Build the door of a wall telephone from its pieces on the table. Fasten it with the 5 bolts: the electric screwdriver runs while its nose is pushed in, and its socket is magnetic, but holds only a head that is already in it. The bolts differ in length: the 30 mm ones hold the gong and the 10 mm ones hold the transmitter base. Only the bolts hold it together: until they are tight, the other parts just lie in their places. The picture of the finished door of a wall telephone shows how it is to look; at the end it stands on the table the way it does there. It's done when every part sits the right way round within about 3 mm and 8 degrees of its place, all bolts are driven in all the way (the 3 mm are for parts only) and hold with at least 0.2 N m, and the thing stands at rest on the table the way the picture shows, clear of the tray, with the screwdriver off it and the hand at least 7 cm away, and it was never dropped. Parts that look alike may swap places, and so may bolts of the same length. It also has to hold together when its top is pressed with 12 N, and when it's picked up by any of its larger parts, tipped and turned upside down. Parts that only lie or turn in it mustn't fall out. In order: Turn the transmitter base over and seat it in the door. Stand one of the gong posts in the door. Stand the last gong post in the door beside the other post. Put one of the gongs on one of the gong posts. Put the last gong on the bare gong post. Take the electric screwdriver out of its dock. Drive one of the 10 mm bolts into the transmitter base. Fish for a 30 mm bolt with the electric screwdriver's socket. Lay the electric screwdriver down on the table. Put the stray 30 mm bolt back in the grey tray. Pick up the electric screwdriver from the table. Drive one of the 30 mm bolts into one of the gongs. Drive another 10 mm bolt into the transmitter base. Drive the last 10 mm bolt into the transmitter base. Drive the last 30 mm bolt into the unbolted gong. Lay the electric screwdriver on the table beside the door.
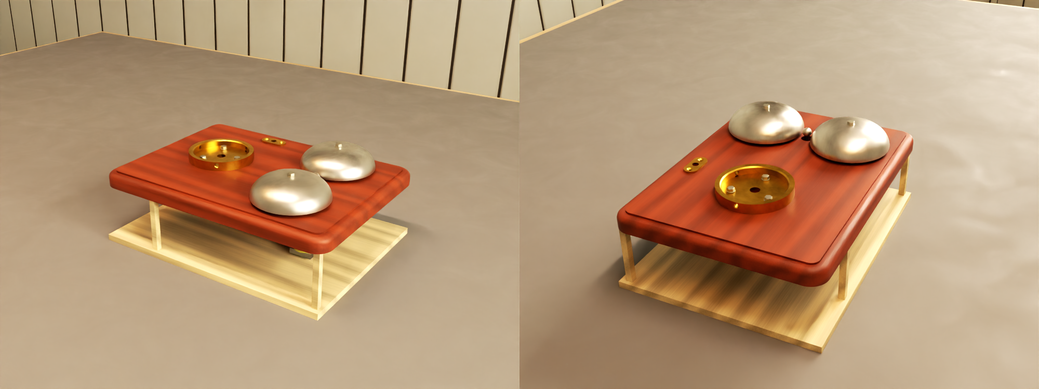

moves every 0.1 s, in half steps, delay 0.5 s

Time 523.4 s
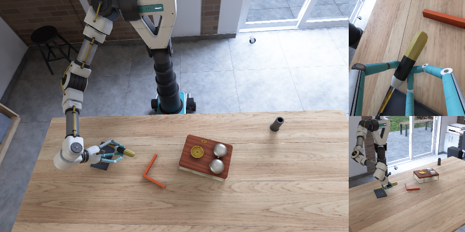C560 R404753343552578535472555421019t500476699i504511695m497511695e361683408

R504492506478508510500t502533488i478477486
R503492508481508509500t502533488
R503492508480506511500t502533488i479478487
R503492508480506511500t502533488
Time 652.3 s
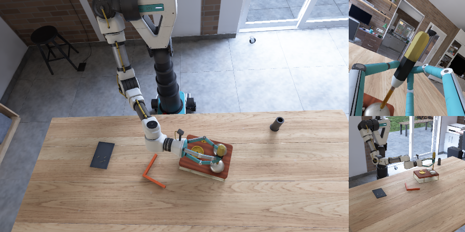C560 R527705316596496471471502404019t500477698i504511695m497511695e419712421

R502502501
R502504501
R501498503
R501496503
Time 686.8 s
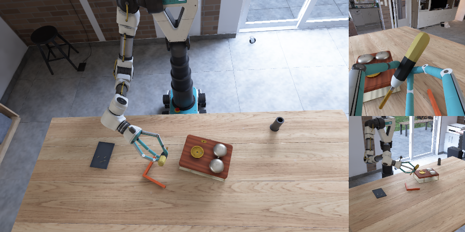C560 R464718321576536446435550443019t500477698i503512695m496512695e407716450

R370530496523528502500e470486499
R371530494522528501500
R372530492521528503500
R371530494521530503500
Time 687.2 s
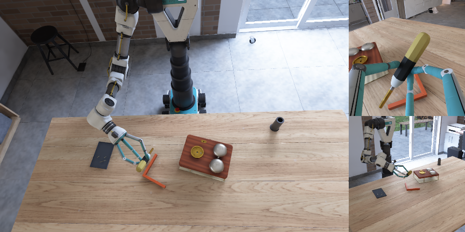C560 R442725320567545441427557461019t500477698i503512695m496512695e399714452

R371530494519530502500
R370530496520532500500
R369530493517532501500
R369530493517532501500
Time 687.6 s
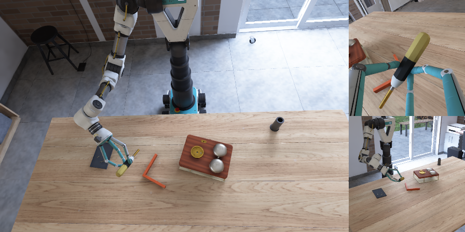C560 R422730319559553438423560478019t500477698i503512695m496512695e394711452

R371530494517532501500
R373530495515532500500
R384528493513530500500
R401524496513526501500
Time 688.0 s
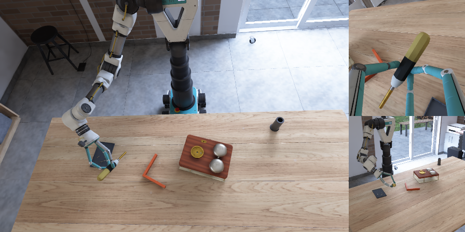C560 R397737317547561436421561500019t500477698i503512695m496512695e389708451

R422516497510520502500
R445510501506516501500
R464504501504510502500
hold
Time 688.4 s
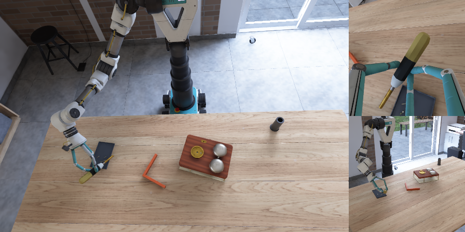C560 R375743315536567435423560520019t500477698i503512695m496512695e385704448

R495496502
hold
hold
hold
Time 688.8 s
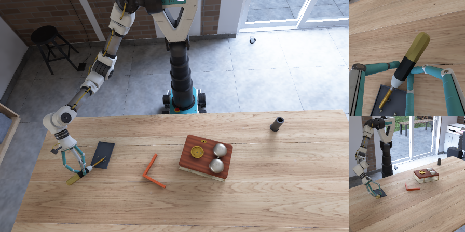C560 R360748314527571435426559533019t500477698i503512695m496512695e383701444

hold
hold
hold
hold
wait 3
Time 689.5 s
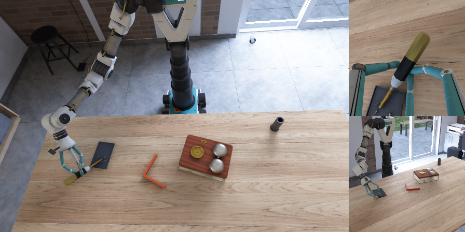C560 R357749314526572435427558535019t500477698i503512695m496512695e382700443

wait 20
R504498506500502500500
R504500511498506499500
R508504517499508497500
R509506519499510497500
R510506518499508497500i481478488
hold
R506500507500504500500
R503496503500502500500
hold
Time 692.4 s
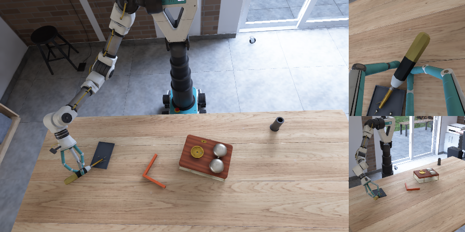C560 R358750316524571434428559537019t500477698i503512695m496512695e383702445

hold
hold
hold
hold
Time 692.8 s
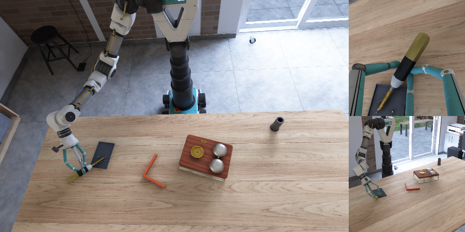C560 R358751317523571433430559540019t500477698i503512695m496512695e385704448

hold
R503494503
R506494505497502503500
R511494509493504506500
R518494515
R518494519495504502500i480478487
R518494519
R519496520
R518496517
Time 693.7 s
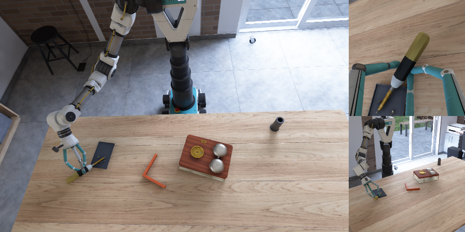C560 R358751317522571433430559540019t500477698i503512695m496512695e385704448

R517496516
R514494513
R510496511
R507496508
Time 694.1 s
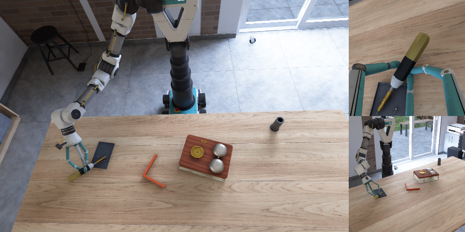C560 R361750319520569431430559540019t500477698i503512695m496512695e387708453

hold
hold
hold
hold
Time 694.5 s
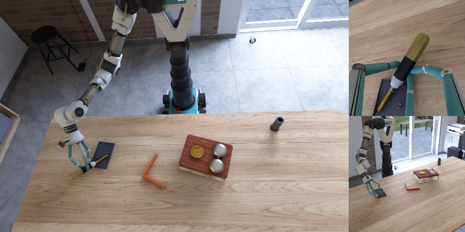C560 R363750321519569430430560540019t500477698i503512695m496512695e388709456

hold
hold
hold
hold
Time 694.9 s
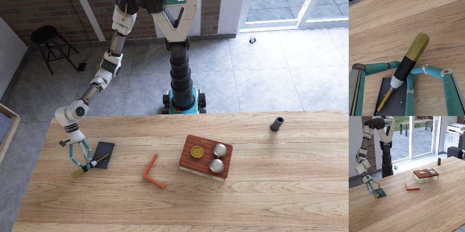C560 R364751322520569430430560540019t500477698i503512695m496512695e388710456

R504494502499500502500
R506494501498496504500
R512494499496492505500e489492499
R516496499496486505500
R521496498497484503500
R521496503497484501500
R518494508498486499500
R515494516
R510494522
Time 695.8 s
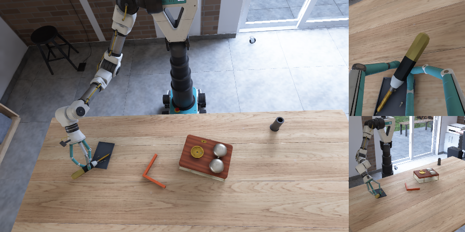C560 R364750322520569430429559538019t500477698i503512695m496512695e388710456

R508494526
R505496527
R505496527
R505496527
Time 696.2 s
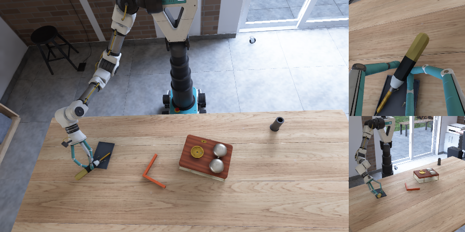C560 R368751322526568432425559530019t500477698i503512695m496512695e386708456

R507496527
R507496527
R506496525
R507496523
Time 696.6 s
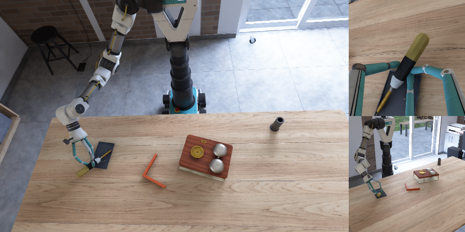C560 R369750326527568432425559529019t500477698i503512695m496512695e386709460

R507494519
R506496516
hold
R504494506
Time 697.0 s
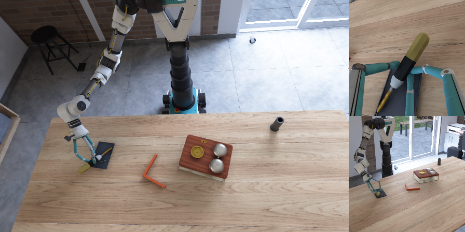C560 R370750330527568432425559529019t500477698i503512695m496512695e386710464

hold
hold
hold
hold
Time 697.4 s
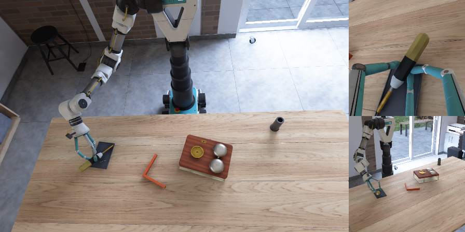C560 R370750332527568432425559529019t500477698i503512695m496512695e386711467

Ri479478487
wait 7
Rm520479488
hold
hold
hold
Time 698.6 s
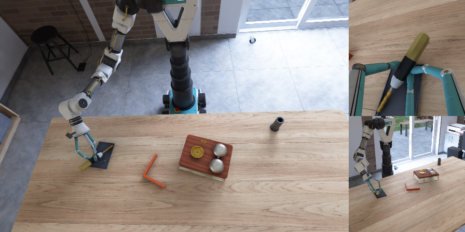C560 R371750333527568432425559529019t500477698i504512695m496512695e386711467

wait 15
R503498503
hold
R504498502500498500500
R510500493503490499500
R517504488508480497500
R518502490512482503500
R516498499515492511500
R514492504515502520500
R513490506515506525500
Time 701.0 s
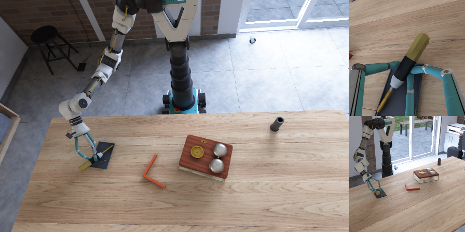C560 R371750332527568432425559529019t500477698i504512695m496512695e386711467

R512490503515508525500i479478486
R511492501515508525500
R511492501515508525500
R511494501516508527500
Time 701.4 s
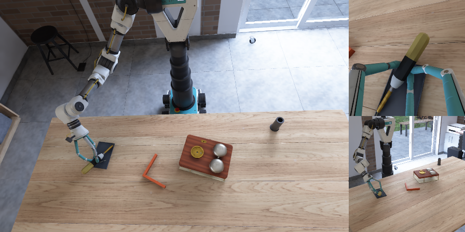C560 R372752331531572438422557526019t500477698i504512695m496512695e383708462

R509490500514510526500i479478487
R509492500514510526500
R511490501515510525500
R511490501515508525500
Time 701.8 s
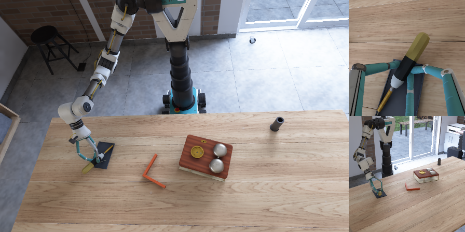C560 R373751331519580443417544534019t500477698i504512695m496512695e384708460

R509492500515508525500
R509492500515508525500
R509492500514510526500
R509492500516510527500
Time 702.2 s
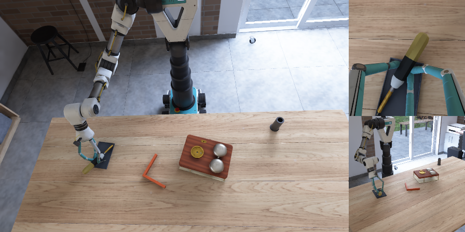C560 R373751331505586450414529542019t500477698i504512695m496512695e385708456

R509494500516510527500
R512494499515508525500
R512492499515508525500
R509494500515508525500
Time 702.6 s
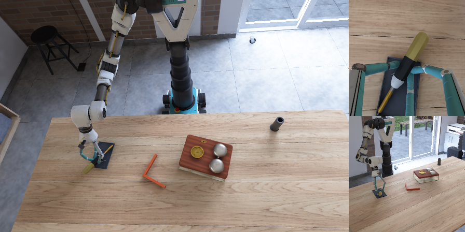C560 R373751331491590458413513547019t500477698i504512695m496512695e387707451

R509494500515510525500
R509494500514510526500
R509494500514510526500
R511494501514508526500
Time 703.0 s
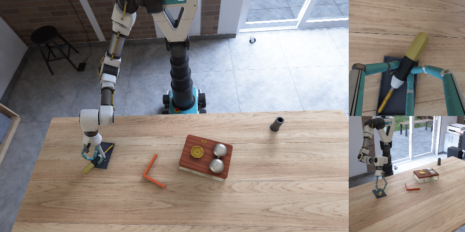C560 R373751331475591467415496552019t500477698i504512695m496512695e391706444

R512496499515508525500
R510496498515508525500
R509496500511506518500
hold
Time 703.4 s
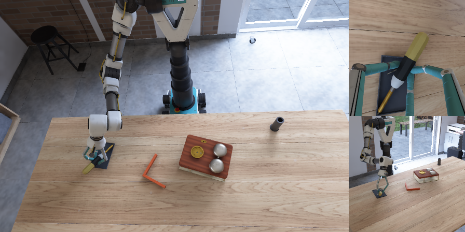C560 R373751331462589476419480556019t500477698i504512695m496512695e394705438

hold
hold
hold
hold
